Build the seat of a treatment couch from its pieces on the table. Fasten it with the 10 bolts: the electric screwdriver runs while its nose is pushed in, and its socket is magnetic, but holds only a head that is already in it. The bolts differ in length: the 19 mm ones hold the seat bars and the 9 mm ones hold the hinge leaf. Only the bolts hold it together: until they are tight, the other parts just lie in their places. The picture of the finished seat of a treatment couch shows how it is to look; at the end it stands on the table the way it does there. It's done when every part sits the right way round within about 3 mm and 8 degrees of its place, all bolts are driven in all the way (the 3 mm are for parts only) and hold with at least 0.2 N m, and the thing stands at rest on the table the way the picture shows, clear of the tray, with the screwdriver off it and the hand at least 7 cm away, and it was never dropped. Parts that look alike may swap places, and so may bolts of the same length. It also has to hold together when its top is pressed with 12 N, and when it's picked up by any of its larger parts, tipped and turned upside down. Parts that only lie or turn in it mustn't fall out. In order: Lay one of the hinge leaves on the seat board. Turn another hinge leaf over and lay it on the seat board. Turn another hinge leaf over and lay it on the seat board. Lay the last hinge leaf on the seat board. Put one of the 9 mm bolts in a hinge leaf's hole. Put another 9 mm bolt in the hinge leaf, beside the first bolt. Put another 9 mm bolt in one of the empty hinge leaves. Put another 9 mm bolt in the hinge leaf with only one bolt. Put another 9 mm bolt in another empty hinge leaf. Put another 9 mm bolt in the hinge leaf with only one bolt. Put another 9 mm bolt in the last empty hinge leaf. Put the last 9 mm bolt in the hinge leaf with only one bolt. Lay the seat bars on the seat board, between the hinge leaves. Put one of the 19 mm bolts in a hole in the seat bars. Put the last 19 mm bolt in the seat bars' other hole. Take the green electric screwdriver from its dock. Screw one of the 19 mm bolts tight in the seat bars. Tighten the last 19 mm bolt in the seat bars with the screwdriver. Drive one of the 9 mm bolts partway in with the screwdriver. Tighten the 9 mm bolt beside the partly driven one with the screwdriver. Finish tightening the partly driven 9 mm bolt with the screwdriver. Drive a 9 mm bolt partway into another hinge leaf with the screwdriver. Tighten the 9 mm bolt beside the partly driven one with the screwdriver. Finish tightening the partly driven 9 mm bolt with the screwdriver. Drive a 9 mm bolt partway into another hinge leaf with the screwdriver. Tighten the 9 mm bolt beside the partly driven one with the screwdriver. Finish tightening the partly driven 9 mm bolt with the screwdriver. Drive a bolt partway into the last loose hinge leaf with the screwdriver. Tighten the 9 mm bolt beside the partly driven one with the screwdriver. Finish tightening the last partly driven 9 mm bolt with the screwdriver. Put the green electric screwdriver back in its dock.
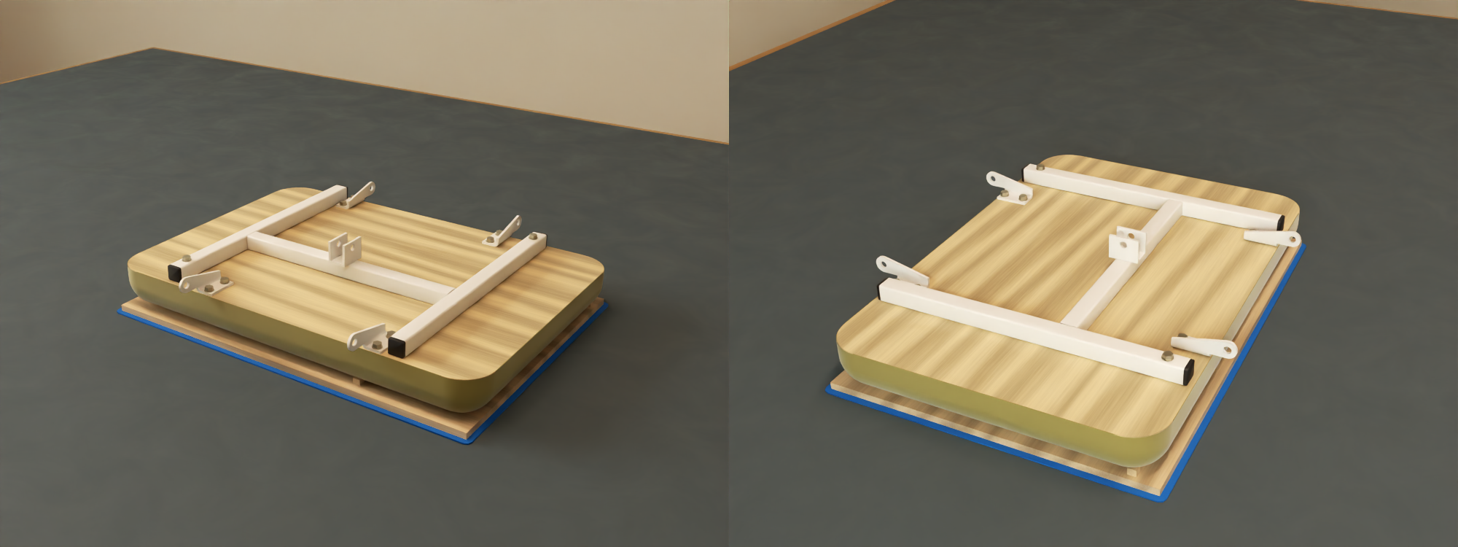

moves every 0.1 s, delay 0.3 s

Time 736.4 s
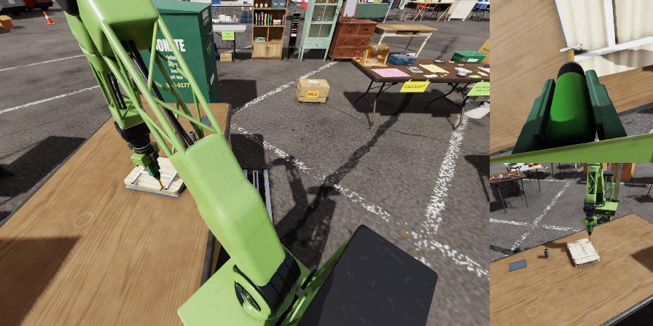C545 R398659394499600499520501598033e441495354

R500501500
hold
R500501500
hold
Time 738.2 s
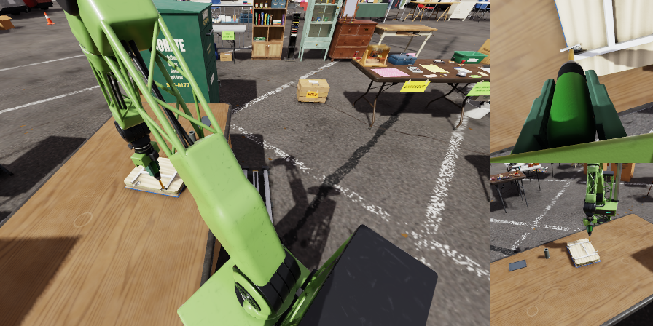C545 R398659394499600499520501598033e441495355

R500501500
hold
R500501500
hold
hold
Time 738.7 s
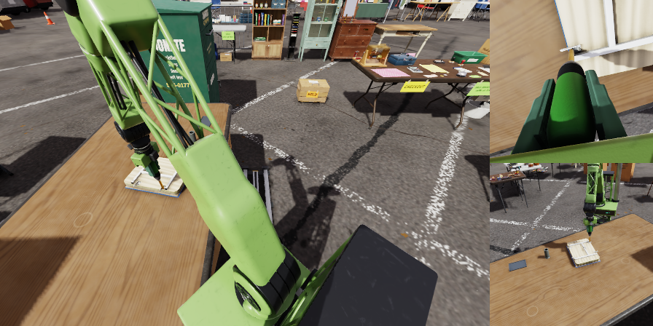C545 R398659394499600499520501598033e440496355

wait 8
R500500500
R500498500
hold
hold
R500500500
hold
R500501500
hold
hold
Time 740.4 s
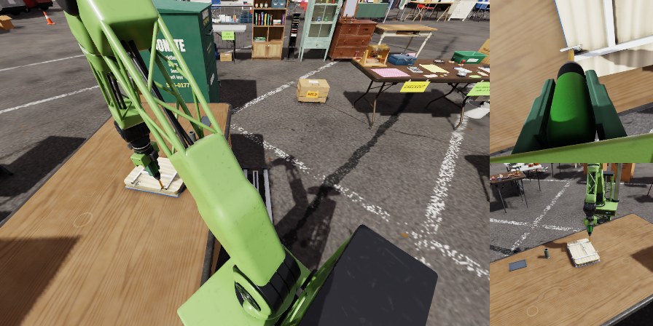C545 R398659394499600499520501598033e440496355

hold
hold
hold
hold
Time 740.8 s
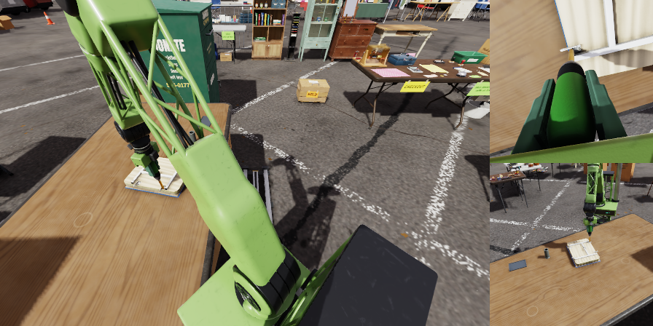C545 R398659394499600499520501598033e440496355

hold
hold
hold
hold
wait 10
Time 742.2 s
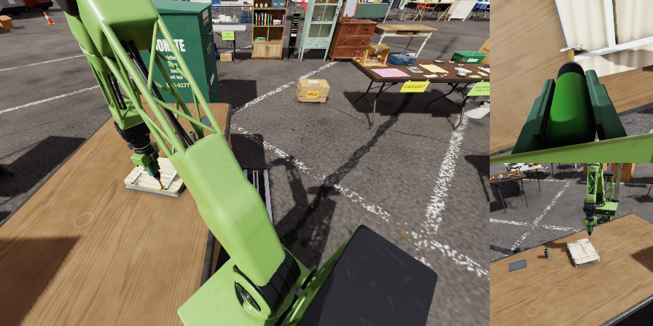C545 R398659394499600499520501598033e440496355

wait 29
R500501500
R500502500
R500503500
R500504500
R500504500
R500504500
hold
hold
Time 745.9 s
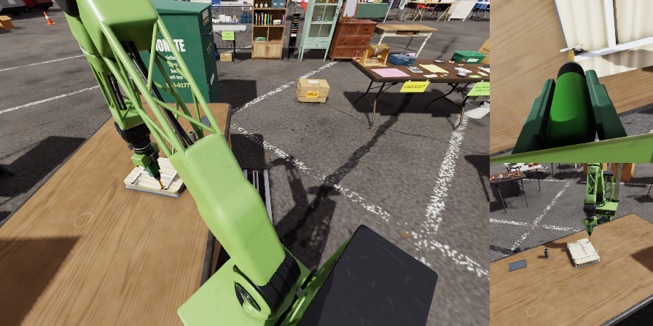C545 R398660394498600499520501598033e440496355

R500503500
hold
hold
hold
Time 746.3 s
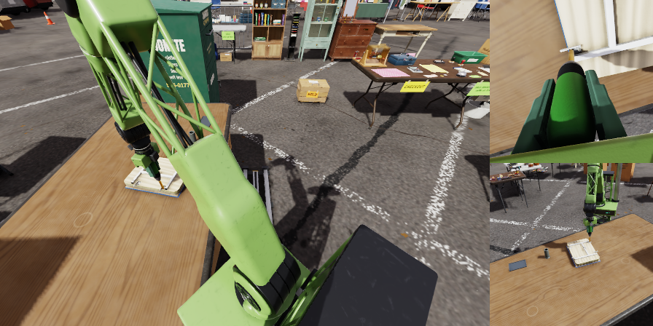C545 R398660394499600499520501598033e440496355

hold
hold
hold
R500503500
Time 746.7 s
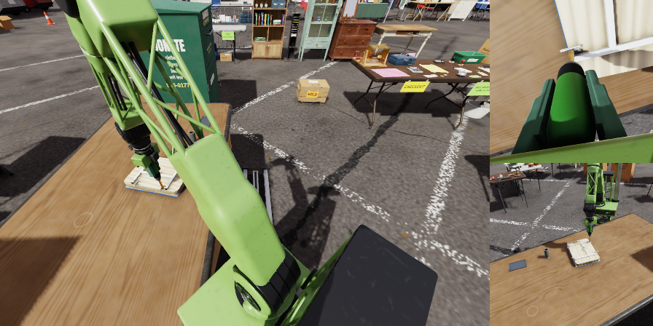C545 R398660394498600499520501598033e440496355

hold
hold
hold
hold
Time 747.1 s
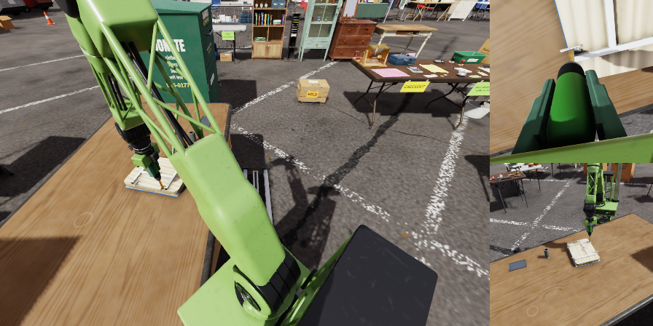C545 R398661394498600499520501598033e440496355

hold
R500503500
hold
hold
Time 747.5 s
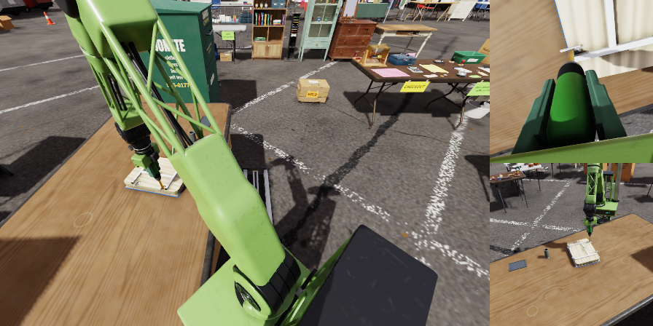C545 R398661394498600499520501598033e440496355

hold
hold
R500503500
hold
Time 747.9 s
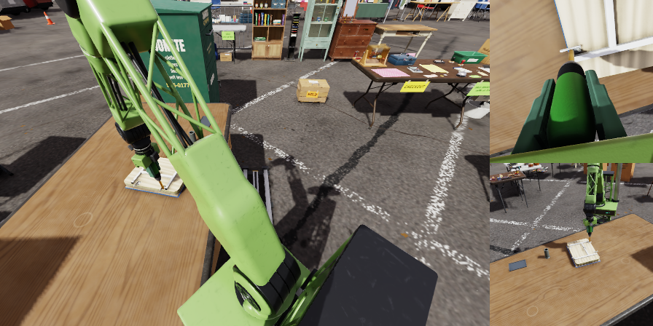C545 R398661394498600499520501598033e439496355

hold
hold
hold
hold
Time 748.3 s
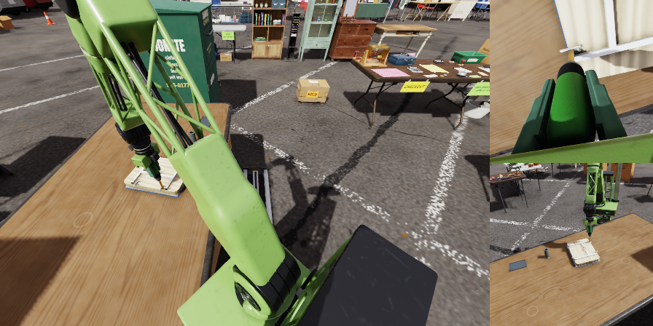C545 R398661394499600499520501598032e439497356

R499503500
hold
R500503501
hold
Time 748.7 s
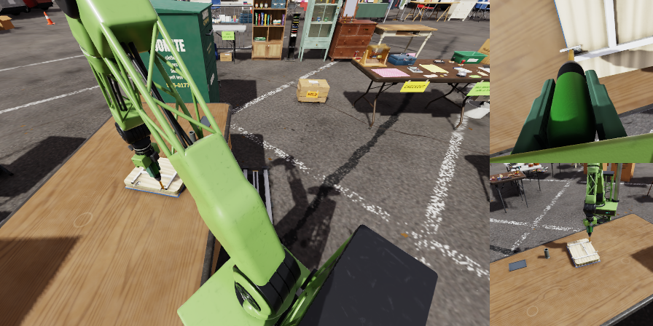C545 R398661394499600499520501598033e439497356

hold
hold
hold
hold
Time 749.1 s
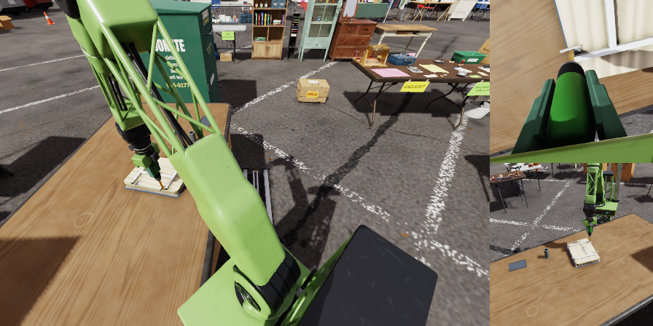C545 R398661394498600499519501598033e439497356

hold
hold
hold
R500503500
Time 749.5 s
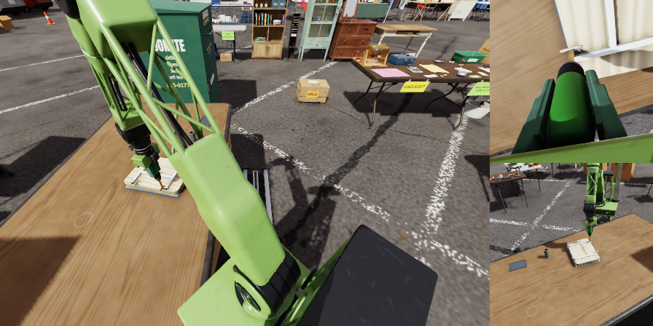C545 R398661394499600499520501598033e439497356

hold
hold
hold
hold
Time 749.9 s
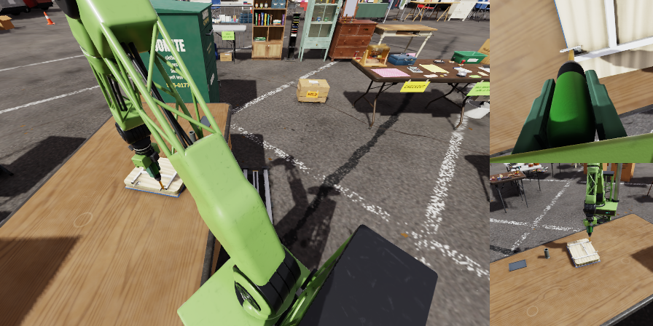C545 R398661394498600499520501598033e439497356

hold
hold
hold
hold
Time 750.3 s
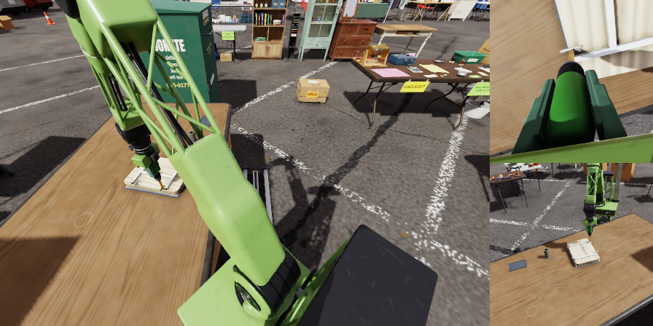C545 R398661394498600499520501598033e439497356

hold
hold
hold
hold
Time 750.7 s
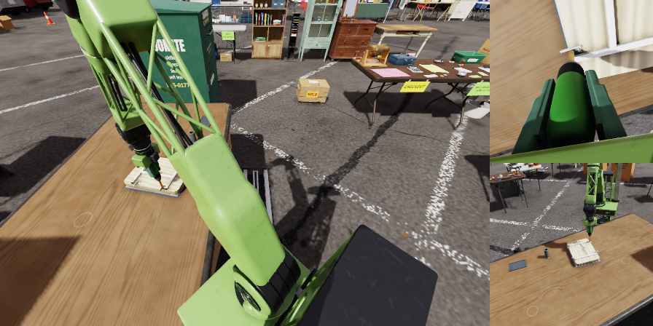C545 R398661394498600499520501598033e439497356

hold
hold
hold
R500501500
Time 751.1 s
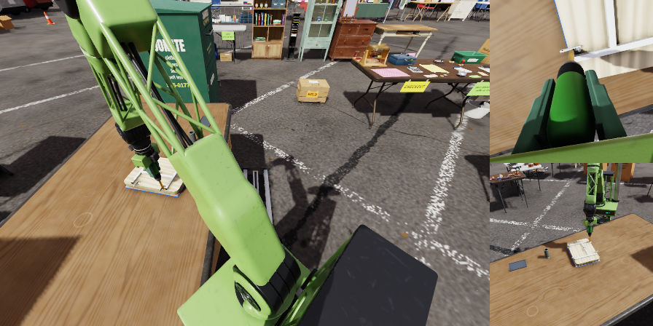C545 R398661394498600499520501598033e439497356

R500500500
R500500500
hold
R500501500
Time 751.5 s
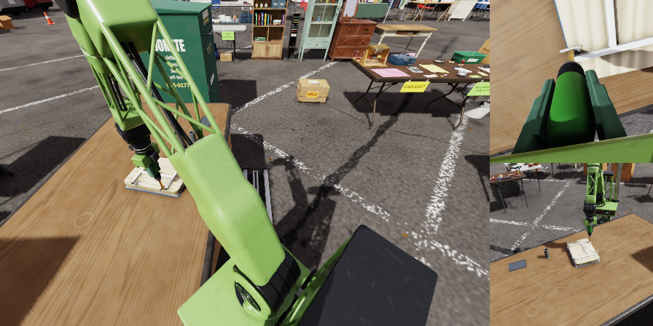C545 R398661394499600499520501598033e439497355

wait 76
R500501500
R500500500
R500498500
R500497500
R500494501
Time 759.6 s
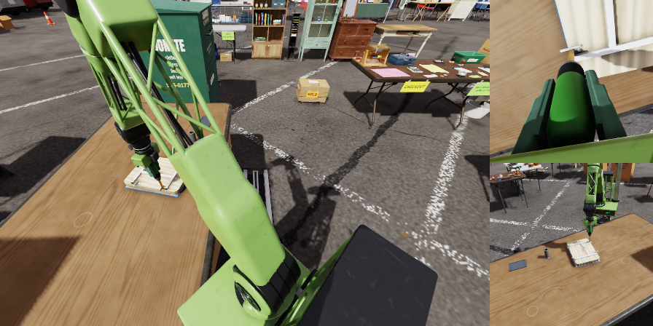C545 R398660394499600499520501598033e440496355

R500492503
R501492506
R502496509
R502500509
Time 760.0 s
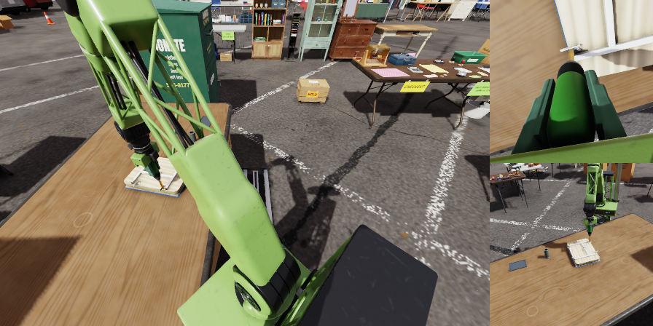C545 R398658394499600499520501598033e441495354

R501502506
R500503503
R500502501
R501502501
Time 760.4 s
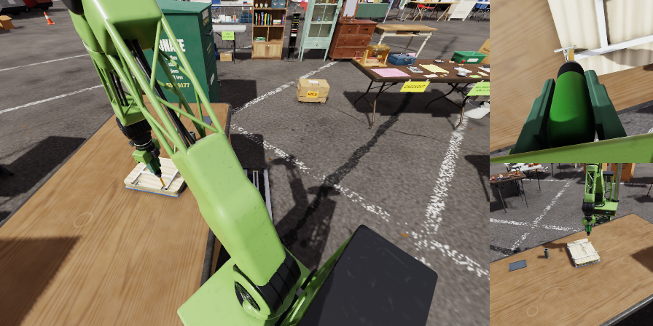C545 R399658397499600499520501598033e442496356

R500502500
R500502500
hold
R500503500
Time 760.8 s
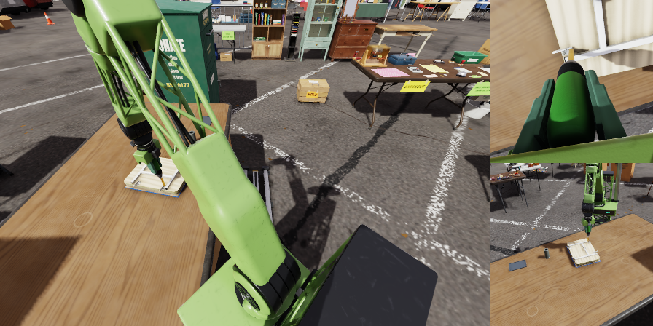C545 R399659398498600499520501598033e441496357

R500504500
R500504500
R500504500
hold
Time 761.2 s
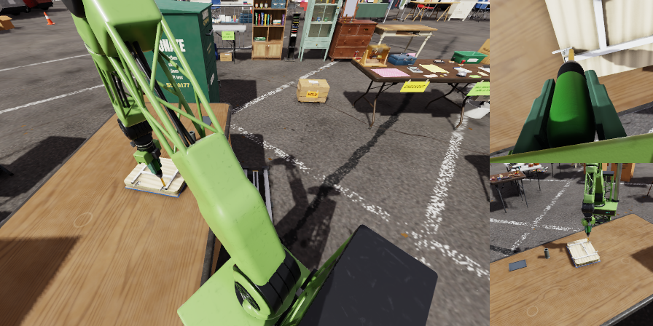C545 R399660398499600499520501598033e441497357

R499503500
R499503500
hold
R500503500
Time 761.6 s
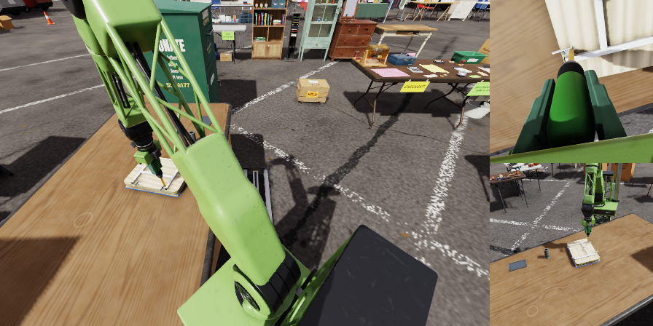C545 R399660398499600499520501598033e440497358

hold
hold
hold
hold
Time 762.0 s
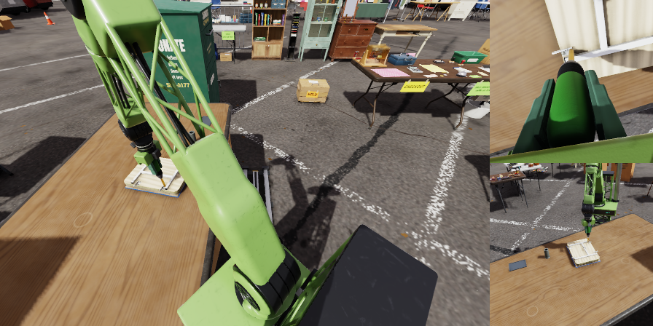C545 R399661398499600499520501598033e440497358

R500503500
hold
hold
hold
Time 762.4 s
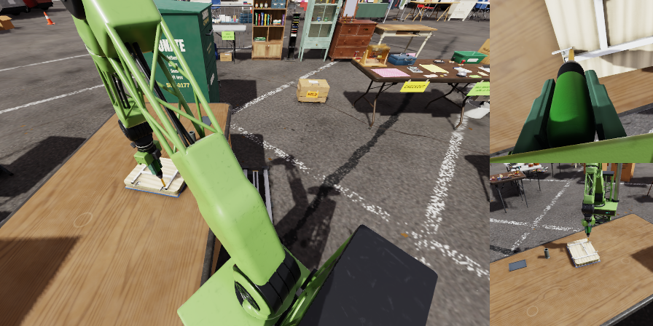C545 R399661398499600499520501598033e440497358

hold
R500503500
hold
hold
